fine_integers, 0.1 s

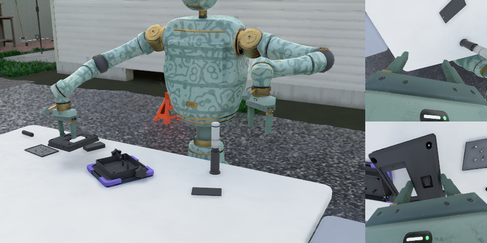R 460 -469 121, 0 7 -100, -9 -99 -7, 70. L 353 397 264, 0 -1 -100, -50 -87 0, 87. Base. Camera 1790 910 742, -83 -48 -29, -50 86 -1
46032,-46915,12117,-30642,1374,15,7001,35287,39675,26401,30299,-8085,40,8661,0,0,0

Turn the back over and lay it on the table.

45874,-46681,8174,-30635,1305,-32,4965,35268,39690,26394,30299,-8082,38,8661,0,8,0
